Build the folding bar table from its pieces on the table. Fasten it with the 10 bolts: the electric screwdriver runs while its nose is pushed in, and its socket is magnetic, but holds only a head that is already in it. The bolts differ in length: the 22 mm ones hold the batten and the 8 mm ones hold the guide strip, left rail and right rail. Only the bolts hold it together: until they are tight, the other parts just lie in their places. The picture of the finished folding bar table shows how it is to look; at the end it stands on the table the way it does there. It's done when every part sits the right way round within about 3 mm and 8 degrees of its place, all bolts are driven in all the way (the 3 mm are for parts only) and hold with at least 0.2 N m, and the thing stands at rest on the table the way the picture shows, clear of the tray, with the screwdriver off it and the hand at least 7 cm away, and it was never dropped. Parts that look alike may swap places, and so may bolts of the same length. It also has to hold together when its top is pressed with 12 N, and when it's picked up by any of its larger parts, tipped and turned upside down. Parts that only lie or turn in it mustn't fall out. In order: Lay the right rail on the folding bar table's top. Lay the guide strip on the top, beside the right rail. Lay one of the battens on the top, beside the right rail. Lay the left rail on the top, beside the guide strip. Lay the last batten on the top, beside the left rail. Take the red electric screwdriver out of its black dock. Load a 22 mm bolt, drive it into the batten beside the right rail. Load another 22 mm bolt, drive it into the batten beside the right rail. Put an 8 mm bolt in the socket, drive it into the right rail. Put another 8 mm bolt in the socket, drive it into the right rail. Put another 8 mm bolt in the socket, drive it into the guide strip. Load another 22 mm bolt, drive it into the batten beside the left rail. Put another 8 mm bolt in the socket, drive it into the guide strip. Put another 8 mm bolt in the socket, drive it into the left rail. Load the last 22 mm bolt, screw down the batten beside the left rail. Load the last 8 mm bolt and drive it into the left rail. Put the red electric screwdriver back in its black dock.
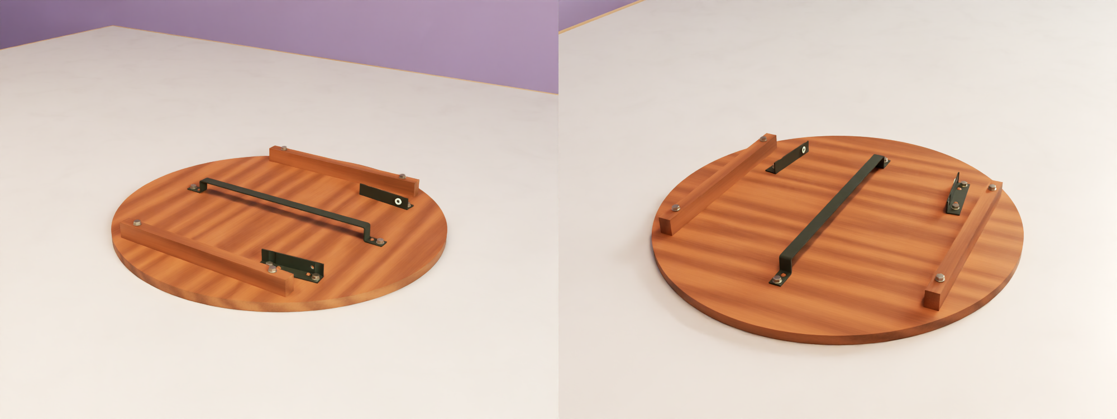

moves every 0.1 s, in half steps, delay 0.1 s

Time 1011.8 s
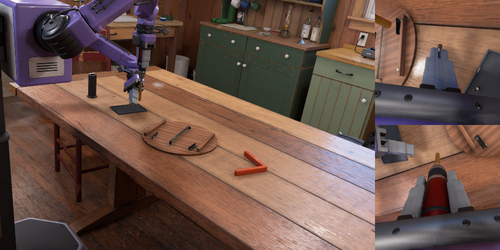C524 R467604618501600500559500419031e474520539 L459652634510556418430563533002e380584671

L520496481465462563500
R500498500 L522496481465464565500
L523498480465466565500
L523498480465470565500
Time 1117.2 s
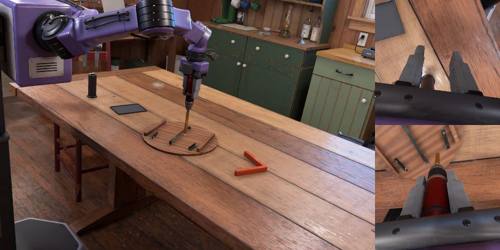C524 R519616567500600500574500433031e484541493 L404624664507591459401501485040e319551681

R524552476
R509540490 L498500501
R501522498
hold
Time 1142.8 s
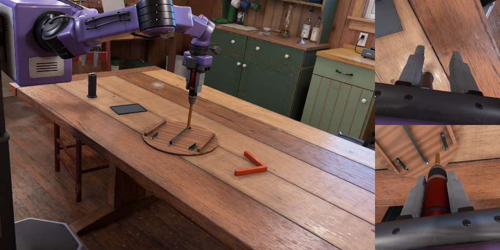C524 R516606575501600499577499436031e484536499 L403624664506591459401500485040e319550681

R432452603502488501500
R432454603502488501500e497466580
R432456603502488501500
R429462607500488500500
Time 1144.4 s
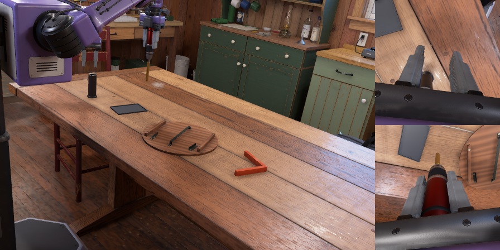C524 R470589647500600500592500461031e465529563 L403624665506591459401500485040e319550681

R486496527
hold
R501498502502500501500
R502498499
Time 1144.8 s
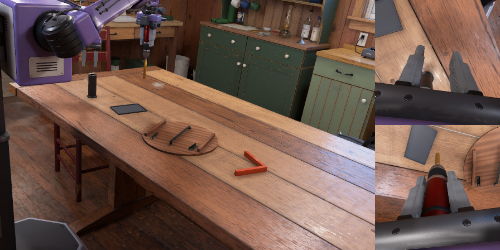C524 R468589650501600500593499462031e462531566 L403624664506591459401500485040e319550681

hold
hold
hold
hold
R498496501 L496500501 B500500506
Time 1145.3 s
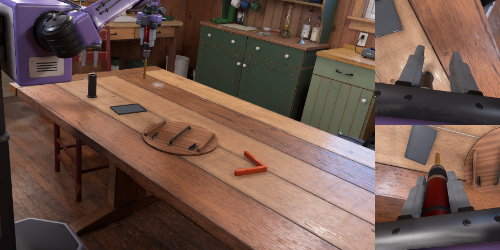C524 R468589650500600500593500462031e463531566 L403624664506591459401500485040e319550681

R489498509500496500500 L489500503500498500500 B500500517
R474498524500492500500 L471500508500494500500 B500500532
R455498539499488498500 L454500514501488498500 B500500545
R443496546499486498500 L442500514501486498500 B500500557
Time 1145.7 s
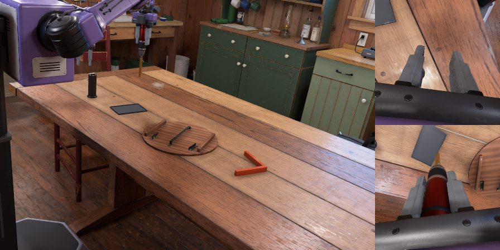C524 R457589661500600500596500474031e458532577 L390624668511591461404500474040e304553675

R440498541501486498500 L441500510500486500500 B500500565
R449498533502488501500 L449500502500488500500 B500500570
R461498520502490501500 L463498498499490502500 B500500573
R474498511 L474498495 B500500573
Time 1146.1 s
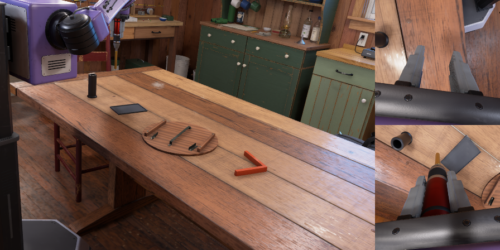C524 R422589682500600500600500502031e442536600 L357624670522591465415501447040e271562651

B500500570
R498496499 L498500499 B500500564
R514496496500502500500 L512500501500502500500 B500500556
R531496492500506500500 L526498505500506500500 B500500545
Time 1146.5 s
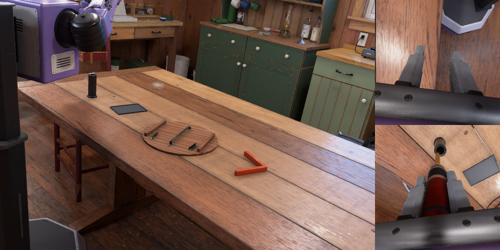C524 R394589691500600500598499522031e430536614 L333624666528591470427500431040e253563630

R547498489500510500500 L537498509502510501500e528466541 B500500532
R560498486500512500500 L549498512502512501500 B500500518
R571498485499514502500e568480487 L558500515500514500500
R569498485499514502500 L558498515500514500500
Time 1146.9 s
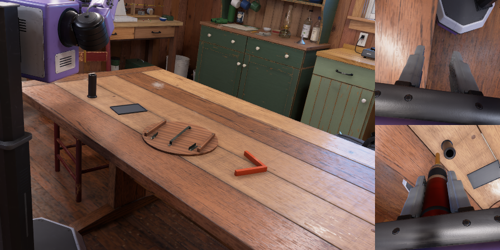C524 R394589691501600501598499522031e435533617 L333624665528591470427500431040e254556631

R556498487499512502500 L547500512500512500500
R536498490 L529500506
L514500502
hold
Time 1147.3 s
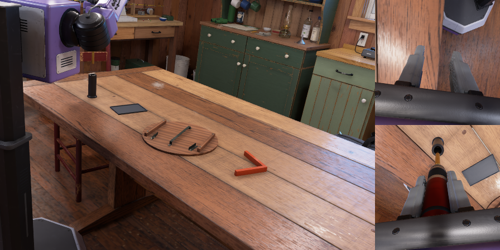C524 R402589689499600500599500517031e442531615 L340624667526591469424500435040e260551637

L500498500
R502498499
hold
hold
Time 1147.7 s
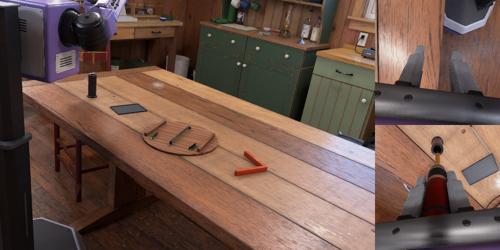C524 R403589689500600500599500517031e442531615 L340624667527591469424500435040e260551637

hold
hold
hold
hold
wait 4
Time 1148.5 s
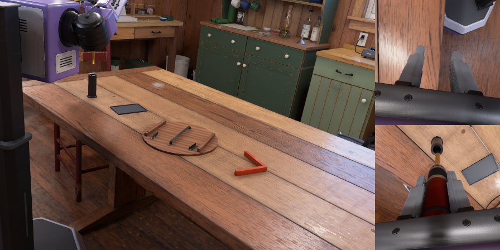C524 R403589689500600500599500517031e442531615 L340624667527591469424500435040e260551637

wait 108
R501500498
R499512498
R499526498
R499536498502500501500
R499540498
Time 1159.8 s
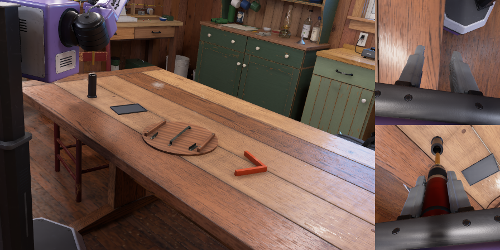C524 R402592689500600500599500517031e443532615 L340624667527591469424500435040e260551637

R497540497
R497538497502500499500
R499538498
R501540498
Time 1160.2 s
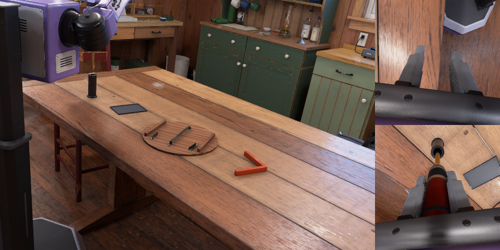C524 R402599689500600501599500517031e444534616 L340624667527591469424500435040e260551637

R501542498
R500546500
R500556500
R502568501
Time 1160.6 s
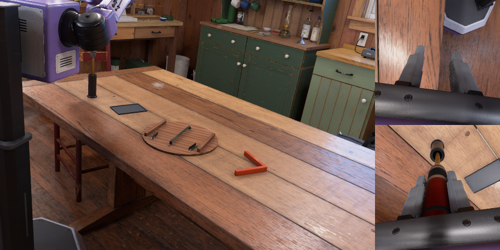C524 R402607689500600502599500517031e444537617 L340624667527591469424500435040e260551637

R504576501
R504576501
R502564499
R499546498
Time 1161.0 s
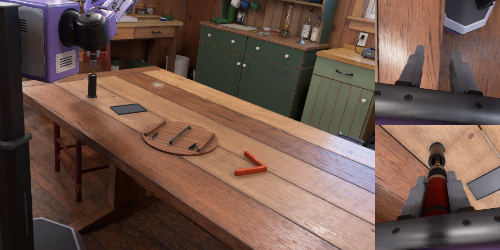C524 R402620689500600502599500517031e444542619 L340624667527591469424500435040e260551637

R498524499
hold
hold
hold
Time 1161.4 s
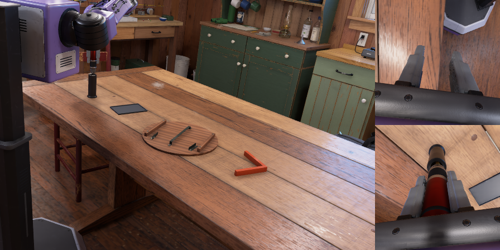C524 R402625689500600502599500517031e444544620 L340624667527591469424500435040e260551637

R501498498
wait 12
R498500499
R498502499
R497504497
R497504497
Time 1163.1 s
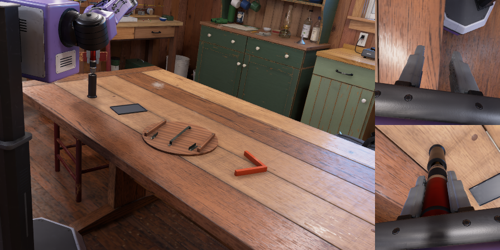C524 R402625689500600502599500517031e444544620 L340624667527591469424500435040e260551637

R497506497
R499508498e504510501
R499510498
R501512498
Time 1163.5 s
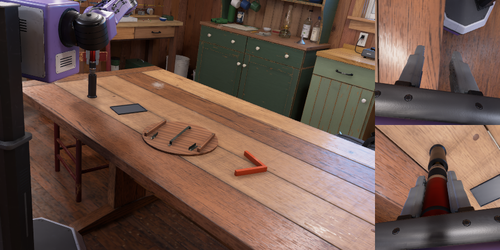C524 R402627688500600502599499517031e444546620 L340624667527591469424500435040e260551637

R501510498
R501508498
hold
hold
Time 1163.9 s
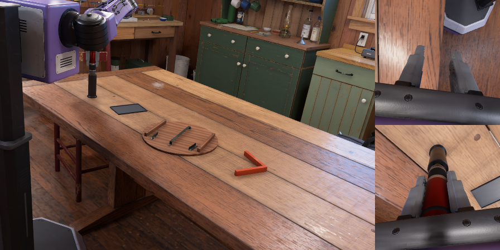C524 R402629688500600502599499517031e444546620 L340624667527591469424500435040e260551637

hold
hold
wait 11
R498500499499500502524
hold
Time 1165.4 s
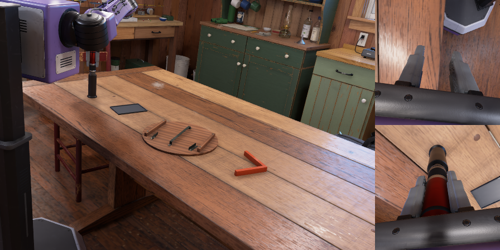C524 R402629688500600502599499517040e444546620 L340624667527591469424500435040e260551637

hold
hold
hold
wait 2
R501486498
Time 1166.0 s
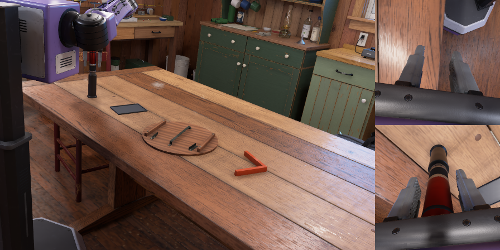C524 R401629688500600502599500517055e444547620 L340624667527591469424500435040e260551637

R502464501
R502440501
R498422501
R496416499
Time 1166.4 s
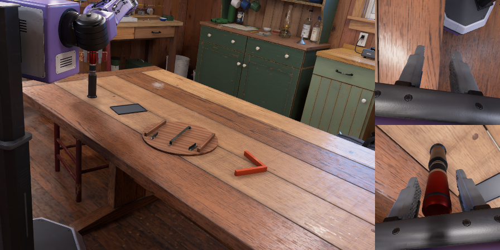C524 R402621688500600502599500517055e445542619 L340624667527591469424500435040e260551637

R498416499
R500428500
R500442500
R500464500
